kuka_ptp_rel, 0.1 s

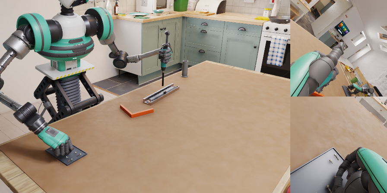R joints 15 57 -11 87 81 -52 -28, 515 -385 9, 0 12 -99, 91 42 5, 0, tips 18 39 106, 19 52 108, 7 45 63, -10 43 56, -22 42 51. L joints 3 28 33 104 118 -83 23, 413 298 266, -14 -99 3, -99 14 -2, 0, tips 65 -95 79, 22 -47 83, 5 -45 82, -11 -39 79, -30 -52 78. Torso joints 235. Base. Camera 1334 -843 658, -60 69 -41, 75 66 1

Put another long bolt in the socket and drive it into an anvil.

R: PTP_REL {A1 -0.08, A2 0.34, A3 0.20, A4 0.45, A5 0.09, A6 -0.20, A7 0.40}
L: PTP_REL {A1 0.03, A2 0.02, A3 -0.01, A4 0.11, A5 -0.02, A6 0.06, A7 0.13}
